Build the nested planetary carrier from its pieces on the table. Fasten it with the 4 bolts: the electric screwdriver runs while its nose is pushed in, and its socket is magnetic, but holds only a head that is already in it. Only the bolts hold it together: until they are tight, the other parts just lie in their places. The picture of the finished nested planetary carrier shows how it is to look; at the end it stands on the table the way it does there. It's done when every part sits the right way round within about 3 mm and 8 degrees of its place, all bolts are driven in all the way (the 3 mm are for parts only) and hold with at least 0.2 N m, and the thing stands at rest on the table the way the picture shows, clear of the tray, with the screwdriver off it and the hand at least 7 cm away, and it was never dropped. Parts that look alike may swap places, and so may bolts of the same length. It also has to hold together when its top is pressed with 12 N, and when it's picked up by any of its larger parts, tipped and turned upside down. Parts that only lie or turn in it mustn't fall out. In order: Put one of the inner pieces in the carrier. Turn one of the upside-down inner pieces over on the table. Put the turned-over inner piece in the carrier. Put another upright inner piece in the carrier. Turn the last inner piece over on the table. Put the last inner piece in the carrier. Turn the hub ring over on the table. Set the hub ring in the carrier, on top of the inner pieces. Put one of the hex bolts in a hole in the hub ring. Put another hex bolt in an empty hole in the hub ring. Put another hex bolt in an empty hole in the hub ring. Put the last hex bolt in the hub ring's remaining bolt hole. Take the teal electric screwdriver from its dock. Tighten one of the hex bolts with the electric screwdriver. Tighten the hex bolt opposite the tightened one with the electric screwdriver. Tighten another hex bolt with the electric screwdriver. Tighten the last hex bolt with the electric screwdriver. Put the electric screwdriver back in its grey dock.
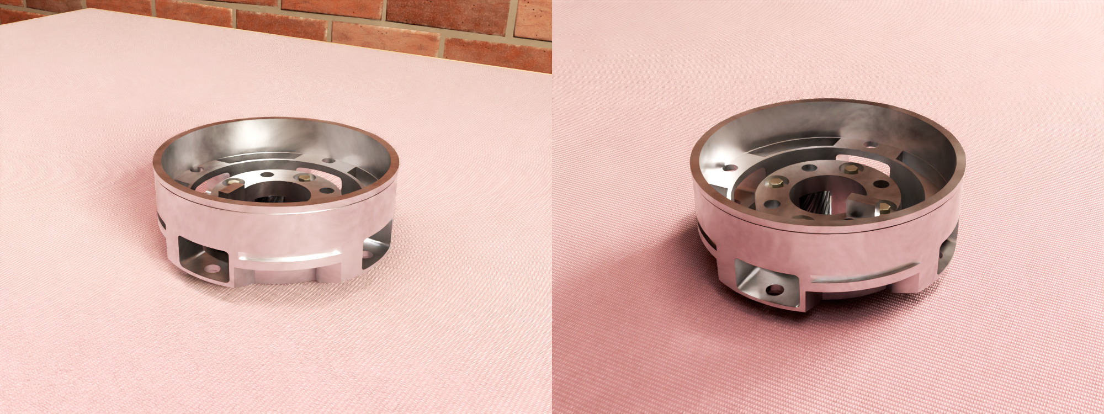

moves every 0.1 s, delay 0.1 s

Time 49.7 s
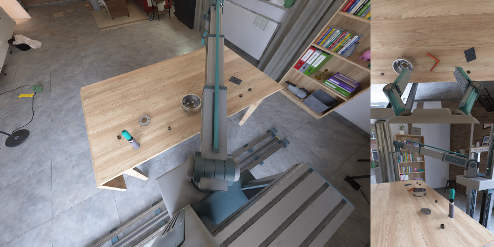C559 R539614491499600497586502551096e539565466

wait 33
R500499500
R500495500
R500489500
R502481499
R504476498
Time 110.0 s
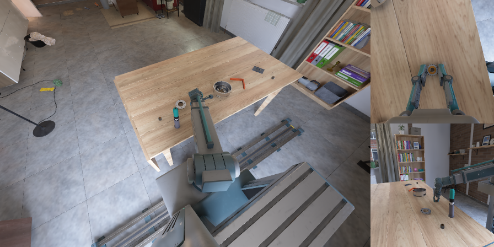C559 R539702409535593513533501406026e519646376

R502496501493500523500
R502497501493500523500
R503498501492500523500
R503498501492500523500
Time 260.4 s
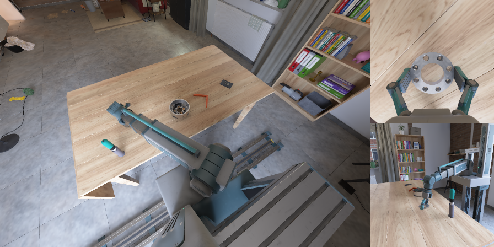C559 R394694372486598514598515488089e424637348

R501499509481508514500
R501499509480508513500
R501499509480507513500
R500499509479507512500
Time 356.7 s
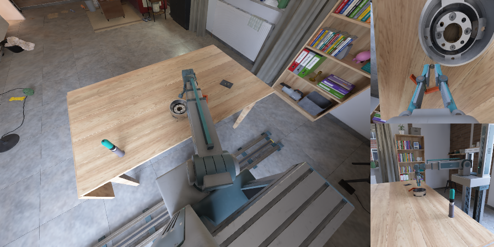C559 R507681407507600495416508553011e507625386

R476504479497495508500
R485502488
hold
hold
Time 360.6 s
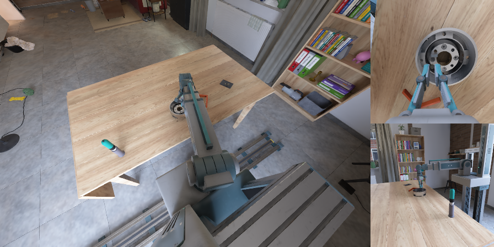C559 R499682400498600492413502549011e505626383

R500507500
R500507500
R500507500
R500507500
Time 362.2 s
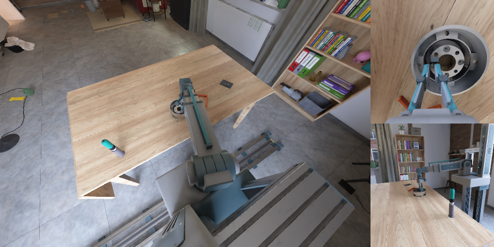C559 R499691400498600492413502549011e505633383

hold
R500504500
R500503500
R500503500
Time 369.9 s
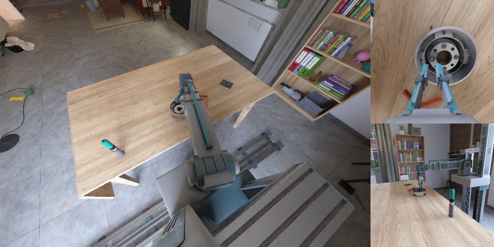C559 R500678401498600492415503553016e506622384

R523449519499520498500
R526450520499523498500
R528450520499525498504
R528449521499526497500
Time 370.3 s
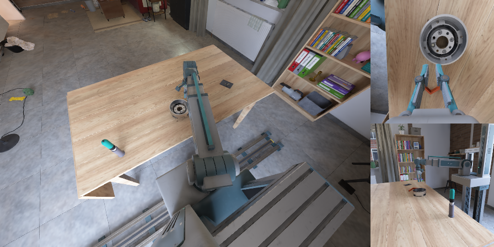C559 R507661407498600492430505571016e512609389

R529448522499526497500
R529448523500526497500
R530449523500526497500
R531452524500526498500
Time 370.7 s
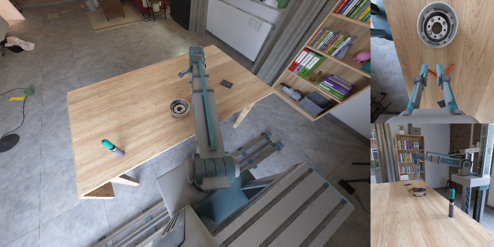C559 R515645414499600492453507588020e519595396

R532458526499526498500
R533464528499526498503
R535470529499526497500
R537475531500526497500
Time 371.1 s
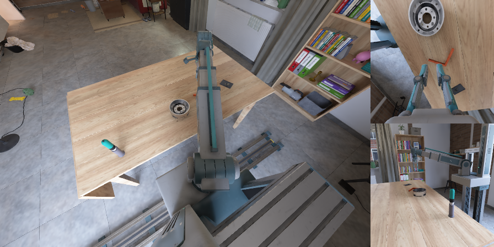C559 R524632423499600492480508598024e527584405

R539480533500526498496
R541484535500526498500
R543489536500525498500
R546494537500525498500
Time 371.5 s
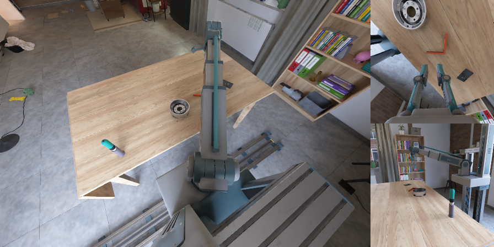C559 R536626434499600492509508599020e538578416

R548497538500525498500
R550499539500526498500
R550500540500526498500
R549501540500526498504
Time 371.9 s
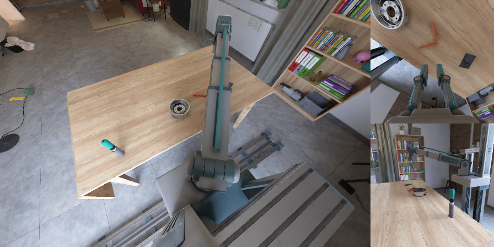C559 R551626447498600492536508593020e551577428

R547503540500525498500
R544507538500525498500
R542512536500525498500
R540517534501526498500
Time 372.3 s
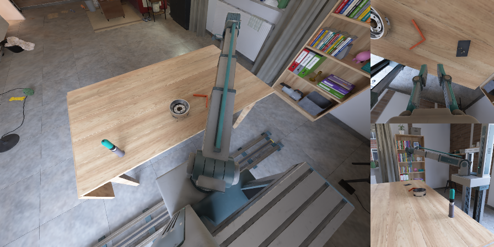C559 R565628461498600492561508579024e564578440

R538522532501526498500
R535527529501526499500
R533532526500525499500
R531538523500525499500
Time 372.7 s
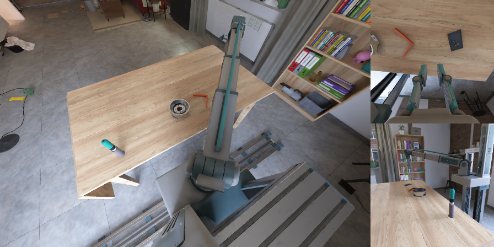C559 R576636471497600494581506558024e574585450

R529544522501525498500
R526549520501526498500
R524552519501526498500
R522554518501526499500
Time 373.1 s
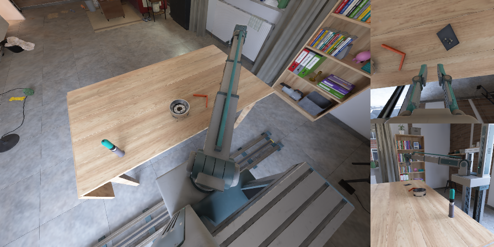C559 R585651479497600495594504533024e582598456

R522555517501525499500
R521555517501525499500
R521554517501525499504
R520554517500526499500
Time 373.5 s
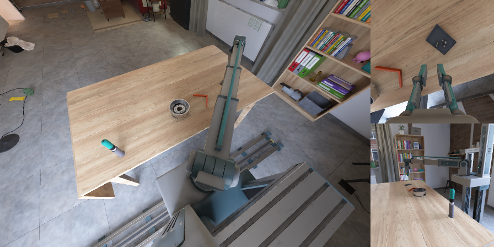C559 R592668485497600496600503506025e588614461

R520554517500526499500
R521555517501525499500
R520553516501524500500
R518548514501521500500
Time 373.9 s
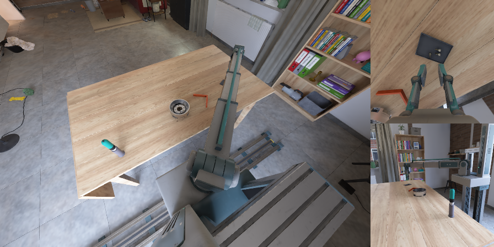C559 R599686491497600498597502478028e593629466

R515539511501518500500
R511529508501513499503
R508518506501509499503
R504510503500505500503
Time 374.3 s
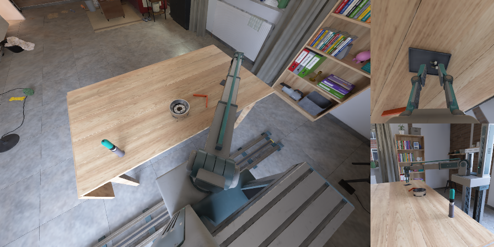C559 R604696495497600499592502461028e597639469

R502504502500502500503
R500502501500500500495
R500500500
hold
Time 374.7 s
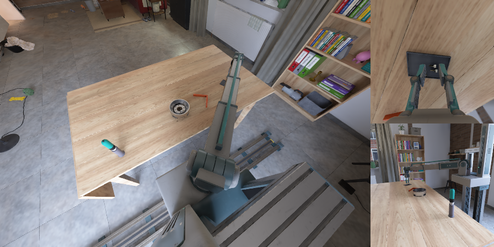C559 R604698495497600499592502460025e598640470

R500500500500500500500
hold
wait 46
R500501500
R500503500
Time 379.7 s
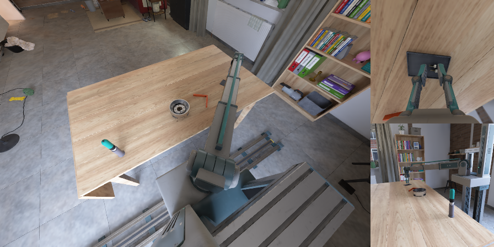C559 R604698495497600499592502460026e598640470

R500505500500501500500
R500507500
R500507500
R501507500
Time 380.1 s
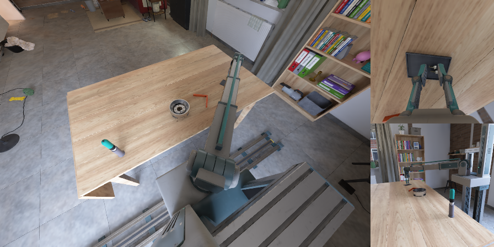C559 R604699495497600499591502459026e598641470

R501507500
R501507500500501500500
R501507500
R500507500
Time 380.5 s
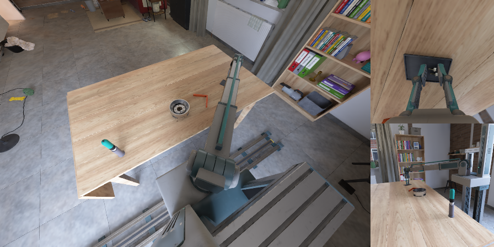C559 R605702495497600499591502459026e598643470

R500506500
R500505500
R500504500
R500504500
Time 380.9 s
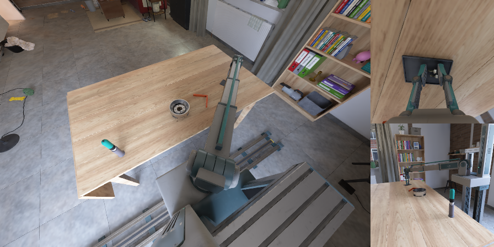C559 R605703495497600499591502458026e598645470

hold
R500503500
R500504500
R500500500
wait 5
R500500500500500500490
R500500500500500500490
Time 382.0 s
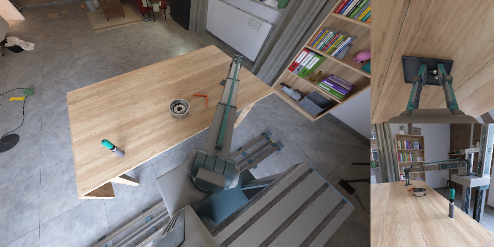C559 R605704495497600499591502458026e598645470

R500500500500500500490
R500500500500500500479
hold
hold
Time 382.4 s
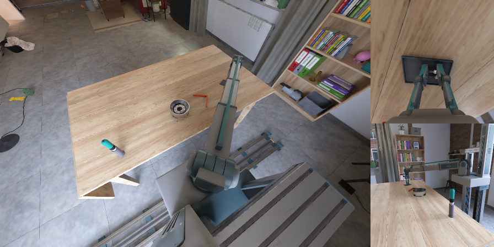C559 R605704495497600499591502458020e598645470

hold
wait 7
R500497500
R499493500
R498489500500499500500
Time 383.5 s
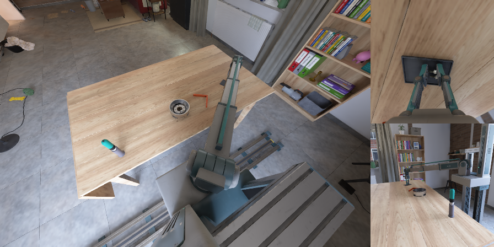C559 R605703495497600499591502458020e598645470

R496488501500497500500
R494490502500494500500
R491493504500491500500
R490499505500490500500
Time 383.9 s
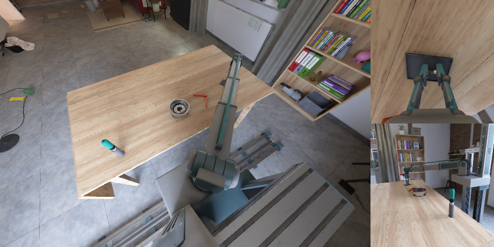C559 R603700496497600499592502462020e596642470

R491505505500491500500
R495510504500494500500
R498512502500497500515
R499511501500499500505
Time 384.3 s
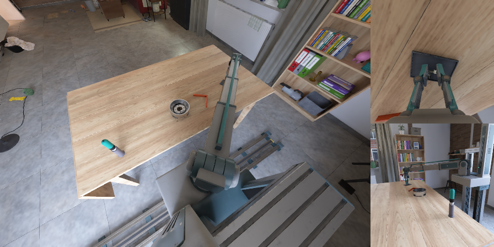C559 R600701497497600499596502471020e594644471

hold
hold
hold
hold
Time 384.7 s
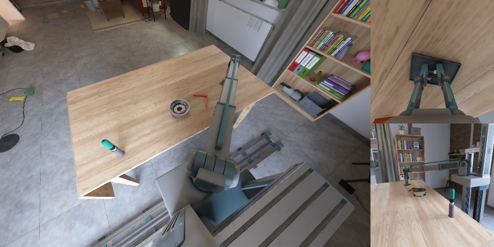C559 R600704497497600499596502471020e594645471

hold
hold
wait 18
R500499500
R500495500
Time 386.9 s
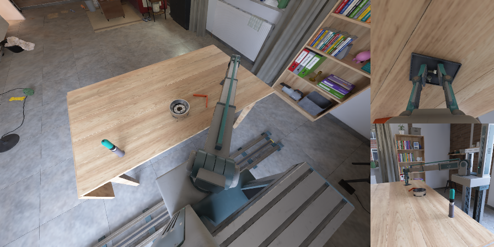C559 R600704497497600499596502471025e594645471

R500491500
R500488500501502502500
R501488499501505503503
R501491499502509505503
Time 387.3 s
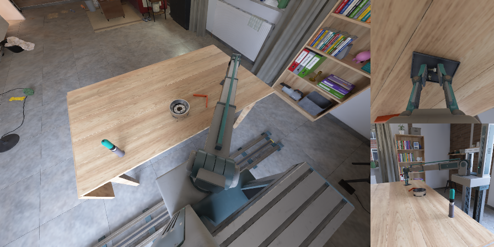C559 R600701497496600499595504469025e595642471

R501495498503512507503
R501499497503516510503
R502500496504518512495
R502500496503520513500
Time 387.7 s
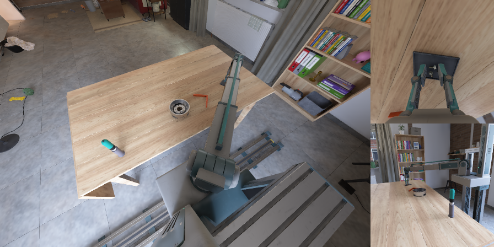C559 R601699496487599504588514455025e600642468

R502500497503520513500
R502500497502520513500
R502500497502520514500
R502500497501520514500
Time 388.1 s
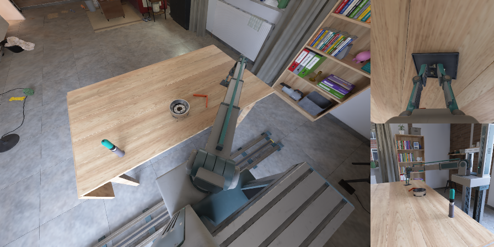C559 R603699496474596511573527437023e607643464

R502500497500520515500
R502500496499519515503
R502500496499519515503
R502501497498519515496
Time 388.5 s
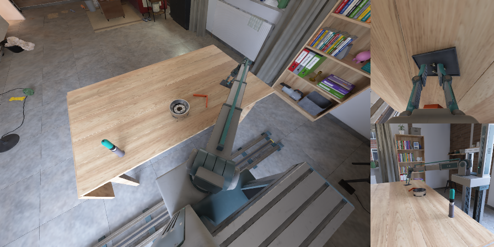C559 R604699494462591517553537423026e613645460

R502501497498518516500
R501501497497518516500
R501500497497518517500
R502499496496517517500
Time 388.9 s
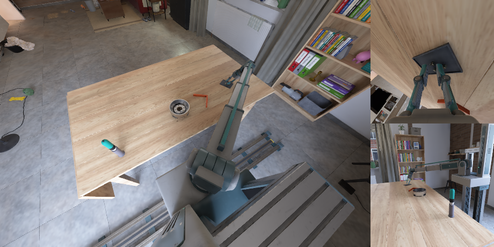C559 R605700493451584524529541414021e620649456

R502499496496517517500
R502499497495516517500
R502499497494516517500
R503500497494515518503
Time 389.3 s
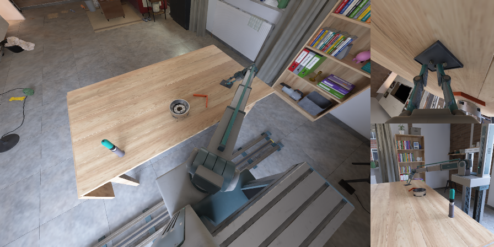C559 R607700492441575529505540408021e626653452

R502500496493515518500
R502500496493515519500
R502499496492514519495
R503500496492513519500
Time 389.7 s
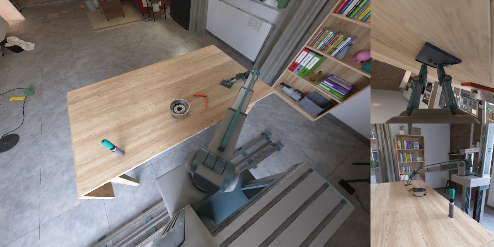C559 R608700490432565534482531407024e631658449

R502500497492513519494
R502500497491512518500
R502500496491511518500
R502499497492510516500
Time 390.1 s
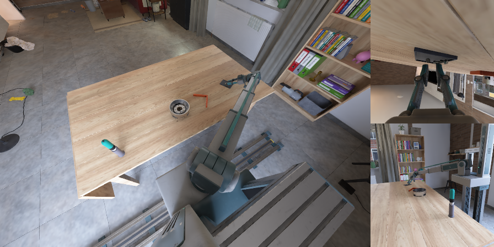C559 R609701489425554538464516408018e636664446

R502500497493508514500
R501500498495506511500
hold
R500500499498502504500
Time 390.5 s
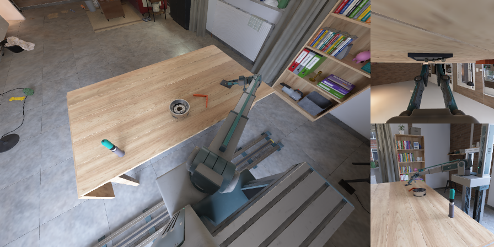C559 R609701488421546541456505410018e638668444

hold
hold
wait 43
R500497500
R500492500
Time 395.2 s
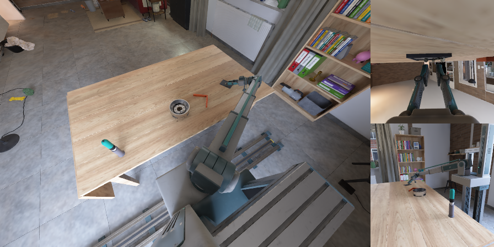C559 R609701488421545541455503411018e638668444

R500484500
R500475500500500499506
R499471501499500497500
R498472502497500494515
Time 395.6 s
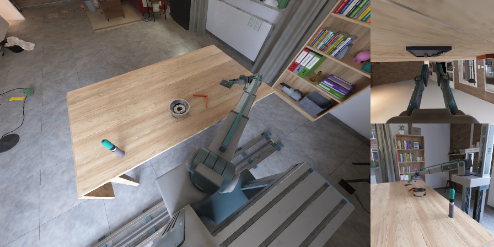C559 R609696488421546541455503411023e638662444

R496478504495500490500
R494486505493500486513
R493491506492500483500
R492493506490500481513
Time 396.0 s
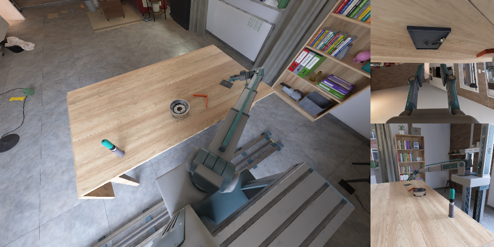C559 R608689489427557538456503410046e633650447

R492494507490500479500
R492493507489500479511
R492493507489500478500
R492493507489500479508
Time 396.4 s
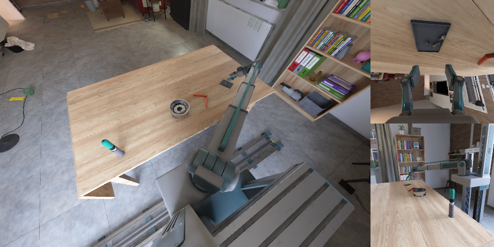C559 R606687491442575531456503410067e622639453

R493494506490500480500
R494495506492500483500
R496496505494500486500
R497497504496500490500
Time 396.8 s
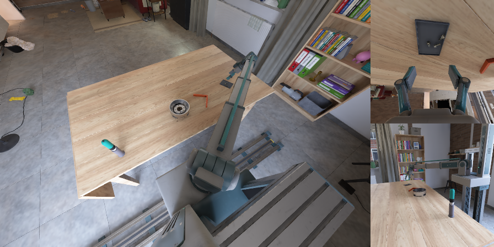C559 R603684493459589522457503410074e612632458

R498499502497500494500
R499499501498500497505
hold
hold
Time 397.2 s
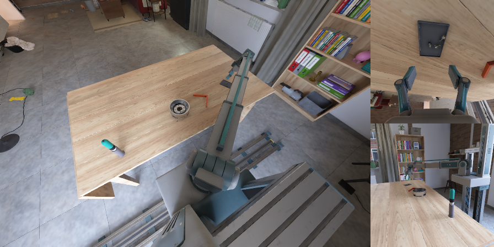C559 R603683494466592519457503410074e609630460

hold
hold
R500500500500500500497
hold
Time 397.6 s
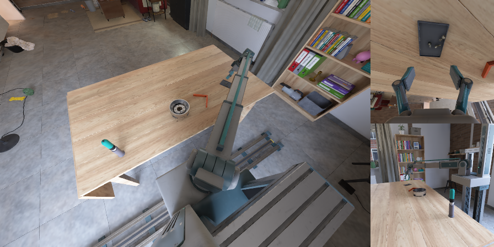C559 R603683494466592519457503410079e609630460

hold
hold
hold
hold
